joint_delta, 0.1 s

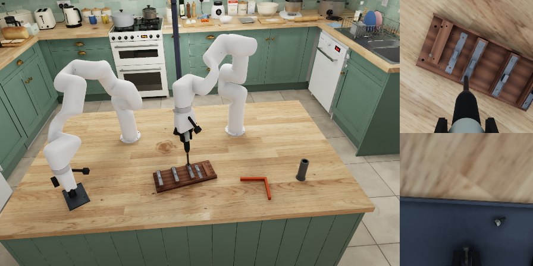R joints -25 24 1 120 -1 36 -148, 525 -541 40, 1 -1 -100, 82 57 0, 8. L joints 41 -4 3 121 -2 63 82, 390 23 231, 3 2 -100, 61 -79 0, 34. Camera 1444 44 1028, -80 4 -60, 7 100 -3

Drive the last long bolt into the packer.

R494507502490494500478501 L500500500508500492500466
